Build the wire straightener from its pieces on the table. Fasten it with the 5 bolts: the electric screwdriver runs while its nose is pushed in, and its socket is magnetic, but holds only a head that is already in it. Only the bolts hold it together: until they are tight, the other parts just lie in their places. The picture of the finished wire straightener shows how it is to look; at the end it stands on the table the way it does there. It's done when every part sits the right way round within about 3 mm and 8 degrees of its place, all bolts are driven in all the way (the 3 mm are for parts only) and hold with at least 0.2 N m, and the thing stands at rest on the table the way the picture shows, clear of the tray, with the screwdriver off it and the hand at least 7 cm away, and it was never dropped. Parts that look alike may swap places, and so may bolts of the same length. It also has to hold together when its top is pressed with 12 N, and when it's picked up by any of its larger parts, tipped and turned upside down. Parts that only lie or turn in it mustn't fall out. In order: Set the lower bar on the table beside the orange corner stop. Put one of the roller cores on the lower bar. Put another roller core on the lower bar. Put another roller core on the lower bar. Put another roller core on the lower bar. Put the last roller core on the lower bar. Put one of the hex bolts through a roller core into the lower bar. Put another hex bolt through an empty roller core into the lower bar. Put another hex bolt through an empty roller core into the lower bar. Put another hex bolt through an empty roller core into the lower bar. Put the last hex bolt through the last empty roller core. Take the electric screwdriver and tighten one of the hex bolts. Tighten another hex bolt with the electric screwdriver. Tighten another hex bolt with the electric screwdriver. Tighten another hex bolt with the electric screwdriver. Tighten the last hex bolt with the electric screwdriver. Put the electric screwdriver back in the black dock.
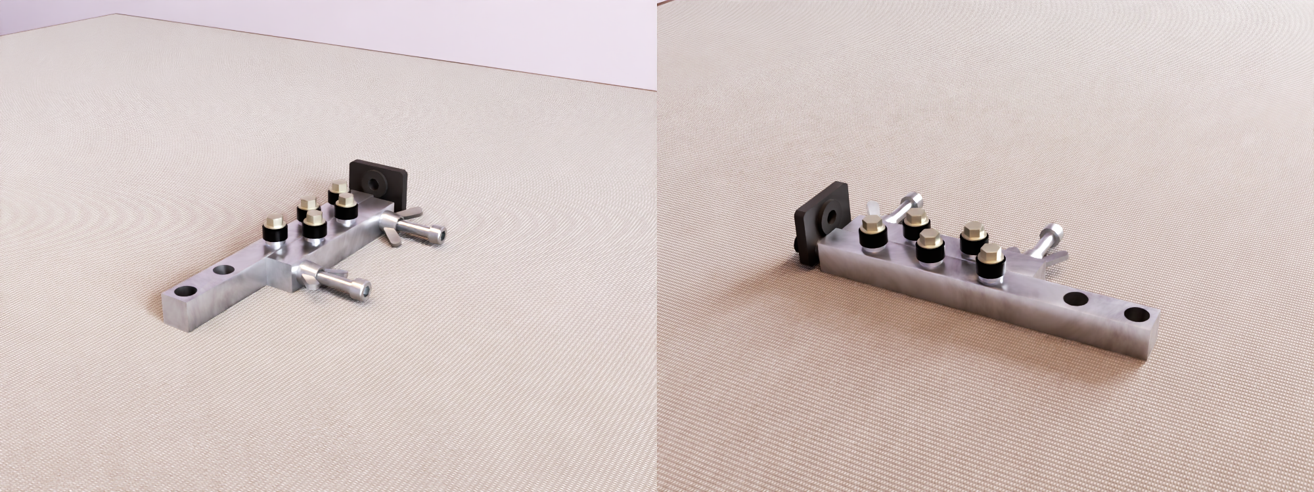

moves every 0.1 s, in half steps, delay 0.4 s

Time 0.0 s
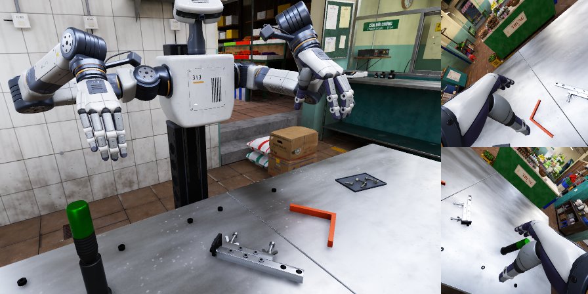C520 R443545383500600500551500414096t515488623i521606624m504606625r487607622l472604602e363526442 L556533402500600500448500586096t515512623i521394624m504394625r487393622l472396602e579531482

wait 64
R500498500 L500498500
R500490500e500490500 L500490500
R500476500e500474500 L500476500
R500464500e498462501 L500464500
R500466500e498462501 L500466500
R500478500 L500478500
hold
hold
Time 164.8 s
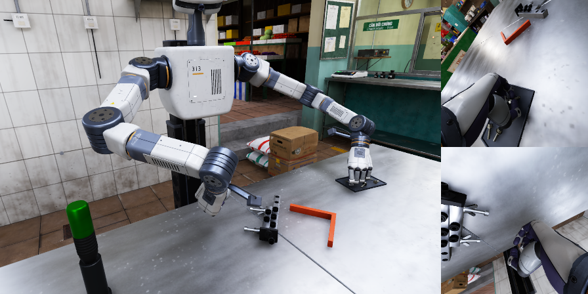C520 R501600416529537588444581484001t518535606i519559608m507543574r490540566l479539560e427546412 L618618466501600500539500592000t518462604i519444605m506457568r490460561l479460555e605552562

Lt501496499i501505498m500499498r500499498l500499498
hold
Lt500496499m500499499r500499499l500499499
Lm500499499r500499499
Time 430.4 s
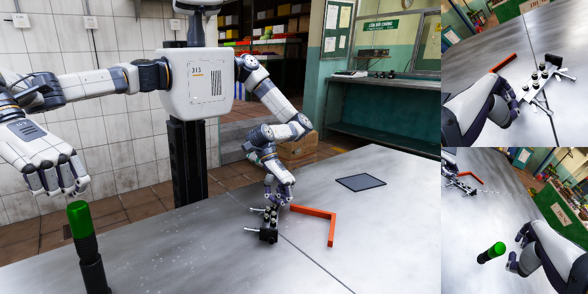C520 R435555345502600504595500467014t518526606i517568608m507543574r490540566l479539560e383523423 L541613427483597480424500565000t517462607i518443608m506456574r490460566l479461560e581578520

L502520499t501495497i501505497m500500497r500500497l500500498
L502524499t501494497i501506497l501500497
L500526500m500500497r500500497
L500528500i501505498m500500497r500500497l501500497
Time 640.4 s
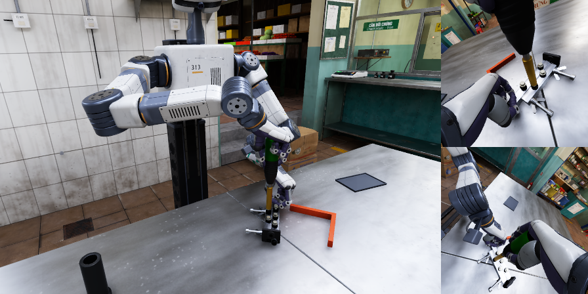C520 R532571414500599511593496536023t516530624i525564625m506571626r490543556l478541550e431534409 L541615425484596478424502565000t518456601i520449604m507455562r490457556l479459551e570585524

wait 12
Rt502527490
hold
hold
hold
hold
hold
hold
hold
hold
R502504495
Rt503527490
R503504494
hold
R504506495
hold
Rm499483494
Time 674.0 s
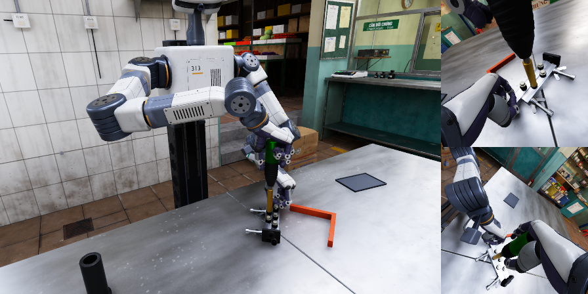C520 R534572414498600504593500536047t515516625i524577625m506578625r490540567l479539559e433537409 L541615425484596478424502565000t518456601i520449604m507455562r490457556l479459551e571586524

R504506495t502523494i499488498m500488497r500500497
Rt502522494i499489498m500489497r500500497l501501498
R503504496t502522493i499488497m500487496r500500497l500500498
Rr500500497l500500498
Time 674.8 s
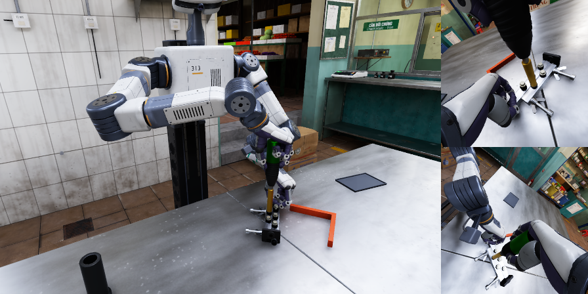C520 R534573414499600504593500536029t516527623i523570625m506572624r490540561l479540555e433537409 L541615425484596478424502565000t518456601i520449604m507455562r490457556l479459551e571586524

hold
Rr499501499l500501499
hold
Rr499502499
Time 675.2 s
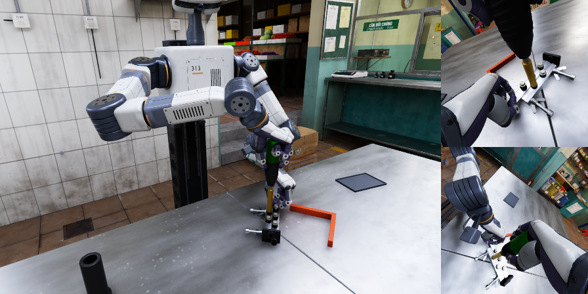C520 R534573414499600504593500536029t516527624i524570625m506571625r491541557l479541552e433537409 L541615425484596478424502565000t518456601i520449604m507455562r490457556l479459551e571586524

hold
R503502496
R503492496
R504482495502500499500
R513476491507500496500t501524492
R523480487511500496500
R529492486511500496500
R529500491509502495500
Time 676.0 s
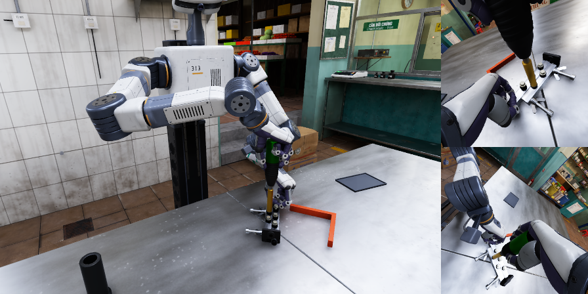C520 R533572414498600504593500536029t516527624i524570625m505571625r490543556l478542551e433536409 L541615425484596478424502565000t518456601i520449604m507455562r490457556l479459551e571586524

hold
R507502496
hold
hold
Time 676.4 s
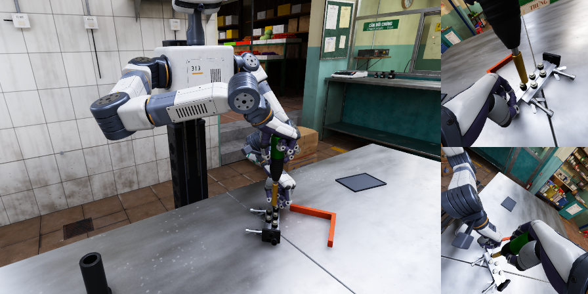C520 R538568413502599511593494536029t516527624i524570625m505571625r490543556l478542551e438537410 L541615425484596478424502565000t518456601i520449604m507455562r490457556l479459551e571586524

hold
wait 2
Ri498489498
hold
Rm501487496
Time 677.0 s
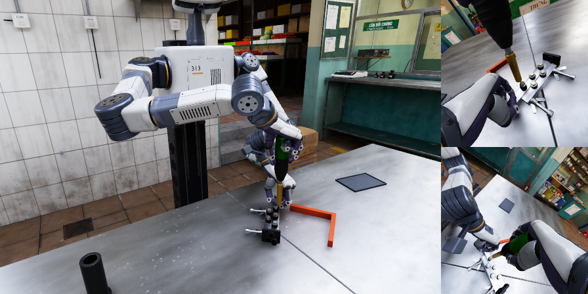C520 R539569413503599512593493535029t516527624i524570625m505571625r490543556l478542551e438537410 L541615425484596478424502565000t518456601i520449604m507455562r490457556l479459551e571586524

hold
hold
hold
hold
hold
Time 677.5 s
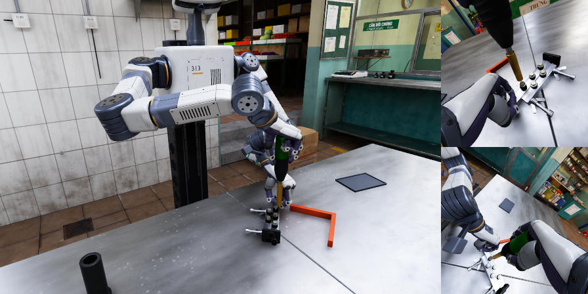C520 R539569413503599512593493535029t515527624i523570625m506571625r490543556l478542551e438537410 L541615425484596478424502565000t518456601i520449604m507455562r490457556l479459551e571586524

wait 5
Rt503524492
hold
hold
hold
hold
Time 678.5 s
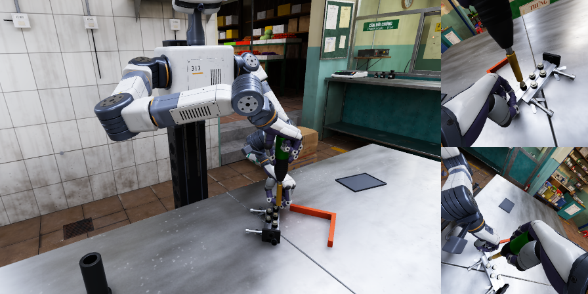C520 R539569413503599512593493535029t515527624i523570625m507571625r490543556l478542551e438537410 L541615425484596478424502565000t518456601i520449604m507455562r490457556l479459551e571586524

Rm499487495
hold
hold
hold
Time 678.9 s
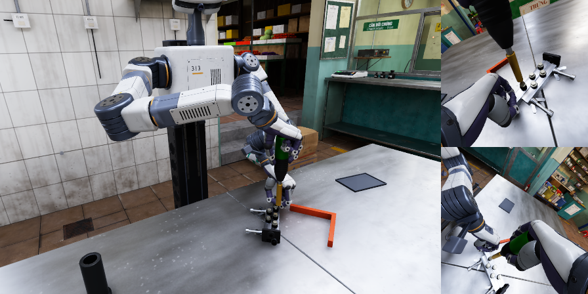C520 R539569413503599512593493535029t516527624i523570625m507571625r490543556l478542551e438537410 L541615425484596478424502565000t518456601i520449604m507455562r490457556l479459551e571586524

hold
Rt501524492
hold
Ri499489497
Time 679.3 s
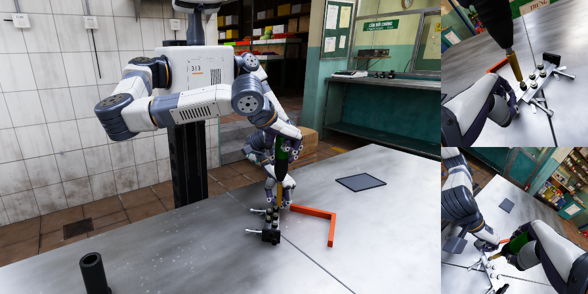C520 R539569413503599512593493535029t516527624i523570625m506571625r490543556l478542551e438537410 L541615425484596478424502565000t518456601i520449604m507455562r490457556l479459551e571586524

hold
hold
hold
hold
hold
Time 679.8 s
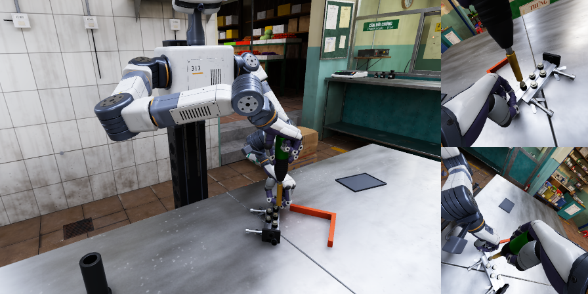C520 R539569413503599512593493535029t516527624i523570625m506571625r490543556l478542551e438537410 L541615425484596478424502565000t518456601i520449604m507455562r490457556l479459551e571586524

hold
hold
hold
hold
hold
hold
Rm500487495
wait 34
R501500497
R493500499
R489498501
R493500499
hold
Rt501524492
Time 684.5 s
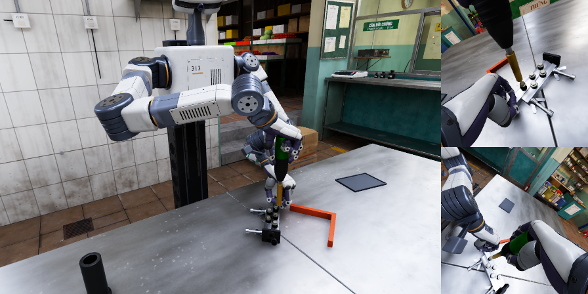C520 R539569413503599512593493535029t516527624i524570625m506571625r490543556l478542551e437537410 L541615425484596478424502565000t518456601i520449604m507455562r490457556l479459551e571586524

R503502496
hold
hold
hold
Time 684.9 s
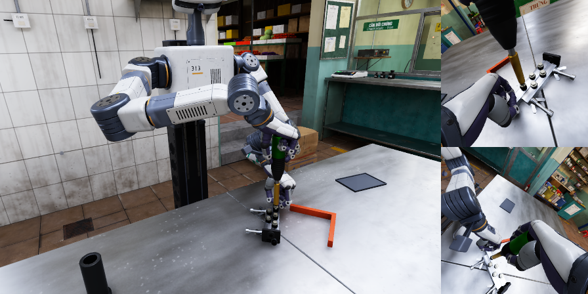C520 R537568413503599512593493535029t516527624i524570625m506571625r490543556l478542551e436537409 L541615425484596478424502565000t518456601i520449604m507455562r490457556l479459551e571586524

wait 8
R502502495
R502504495
R502506495
R503506496
R503506496
R503506496
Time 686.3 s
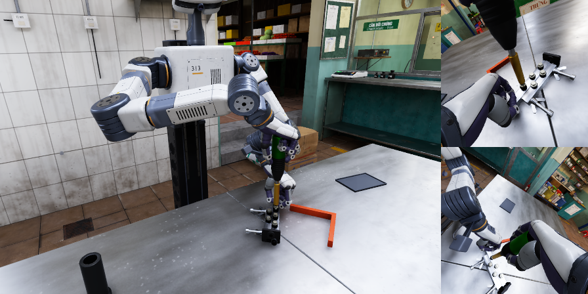C520 R537569413503599512593493535029t515527624i524570625m506571625r490543556l478542551e436537410 L541615425484596478424502565000t518456601i520449604m507455562r490457556l479459551e571586524

R503504501498500501500
R505506504496500502500
R506506506495500503500
R506504506495498503500
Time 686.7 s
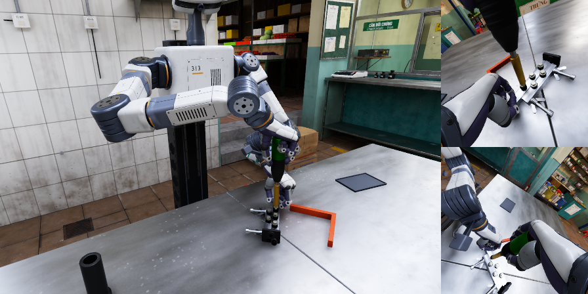C520 R537570413503599512593493535029t515527624i524570625m506571625r490543556l478542551e436538410 L541615425484596478424502565000t518456601i520449604m507455562r490457556l479459551e571586524

R507506505495498503500
R507506505496500502500
R506506506496500502500
R505504504496500502500
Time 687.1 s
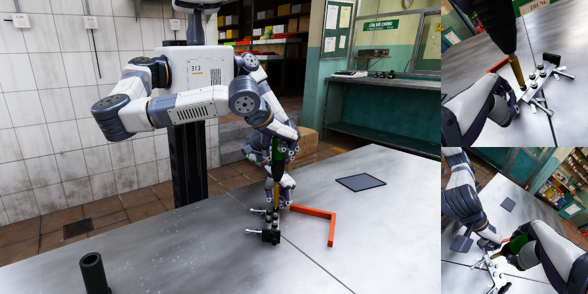C520 R538570415502600509593495535029t515527624i524569625m506571625r490543556l478542551e436537409 L541615425484596478424502565000t518456601i520449604m507455562r490457556l479459551e571586524

hold
hold
R503506496
hold
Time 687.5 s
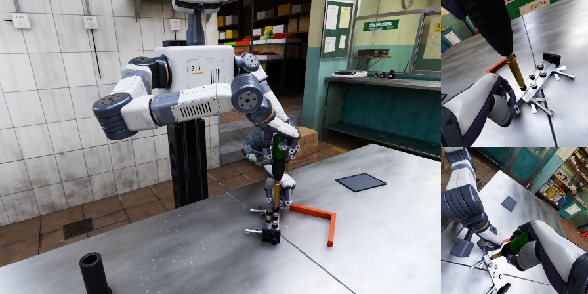C520 R538570417500600506593498536029t515527624i524569625m506571625r490543556l478542551e437536409 L541615425484596478424502565000t518456601i520449604m507455562r490457556l479459551e571586524

hold
Rt502524492
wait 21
Rm500486495
hold
hold
hold
hold
hold
Rt503524492
hold
hold
Rt502524492m500487495
hold
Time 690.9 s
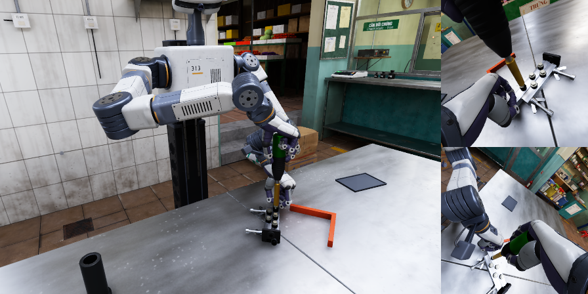C520 R539570417500600505593498536029t516527624i524569625m506571625r490543556l478542551e437536409 L541615425484596478424502565000t518456601i520449604m507455562r490457556l479459551e571586524

Rt501524492
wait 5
Rt501527490i498488497m500485494
Rt502532487i498485496m500483493
R502508495
R502510495t502532487
R503510496m499482493
R503510496
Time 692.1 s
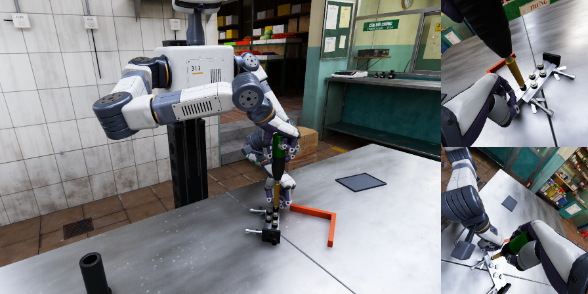C520 R539570417500600505593498536028t516527624i523569625m506571624r490543556l478542551e437536409 L541615425484596478424502565000t518456601i520449604m507455562r490457556l479459551e571586524

hold
R502510495
R504506495500500500500t503532487
R503508496
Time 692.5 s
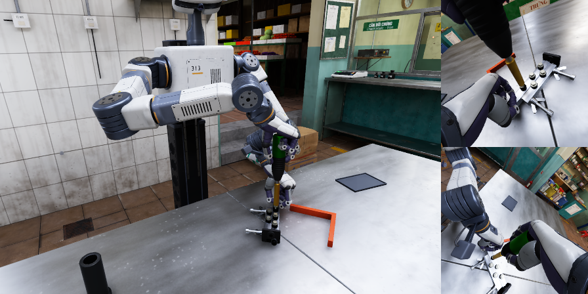C520 R538570417500600505593498536028t516527624i524569625m506571625r490543556l478542551e437536409 L541615425484596478424502565000t518455601i520449604m507455562r490457556l479459551e571586524

hold
R503510496
hold
R503510496
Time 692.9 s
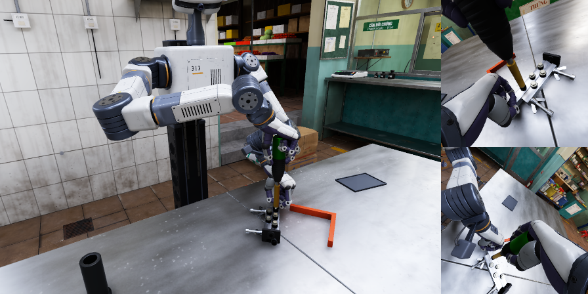C520 R539571417500600505593498536028t516527624i524569625m506571625r490543556l478542551e437536409 L541615425484596478424502565000t518456601i520449604m507455562r490457556l479459551e571586524

R503510496
R503512496
hold
hold
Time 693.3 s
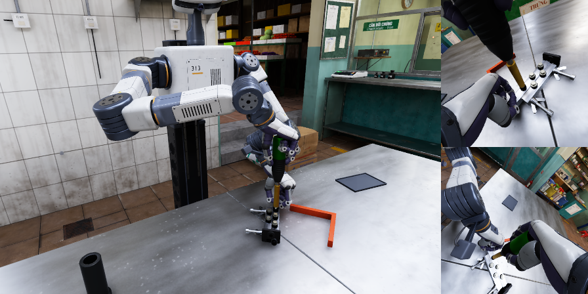C520 R539571417500600505593498536028t516527624i524569625m506571625r490543556l478542551e437537409 L541615425484596478424502565000t518455601i520449604m507455562r490457556l479459551e571586524

hold
R503512496
hold
hold
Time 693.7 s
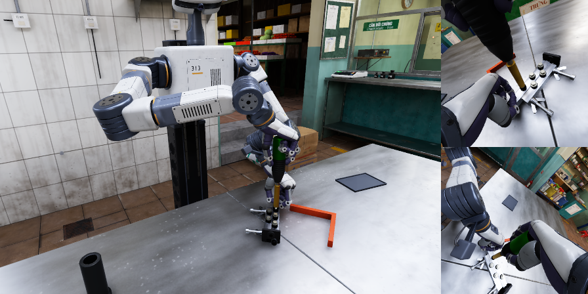C520 R539572417500600505593498536028t516527624i524569625m506571625r490543556l478542551e437537410 L541615425484596478424502565000t518455601i520449604m507455562r490457556l479459551e571586524

hold
hold
hold
Re503518505
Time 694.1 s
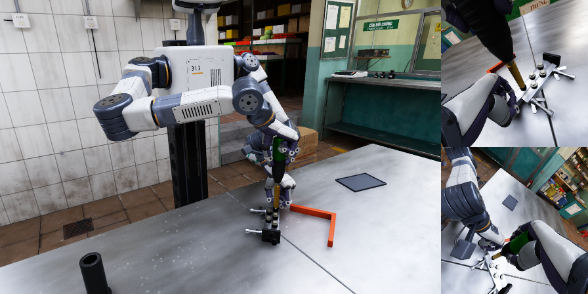C520 R539572417500600505593498536028t516527624i524569625m506571625r490543556l478542551e437537410 L541615425484596478424502565000t518455601i520449604m507455562r490457556l479459551e571586524

hold
R502510495
R502512495
hold
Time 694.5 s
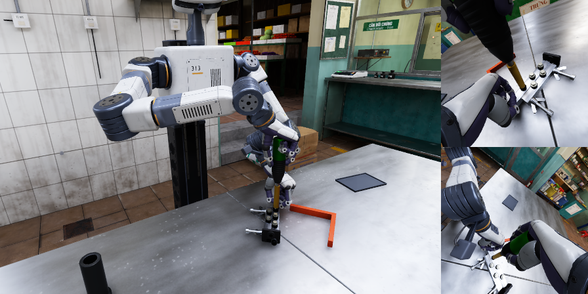C520 R539572417500600505593498536028t516527624i524569625m506571625r490543556l478542551e437538410 L541615425484596478424502565000t518456601i520449604m507455562r490457556l479459551e570586524

hold
R503512496
hold
hold
